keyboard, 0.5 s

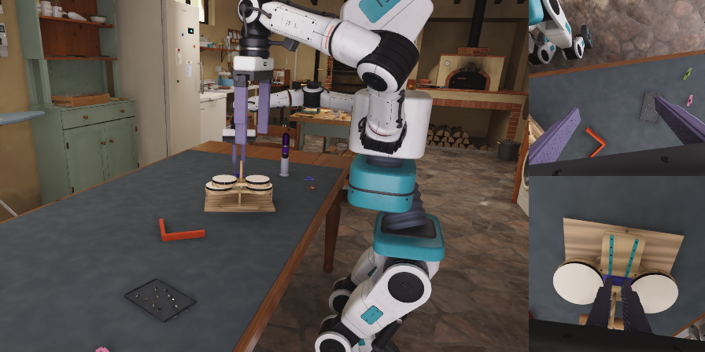R -86 432 1455, 3 96 -26, 99 0 10, 17. L -21 164 865, 0 100 0, -33 0 -94, 128. Base. Camera 1311, 1 29 96, 100 -4 0

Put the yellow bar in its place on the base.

R> d2 f22 s1 x17
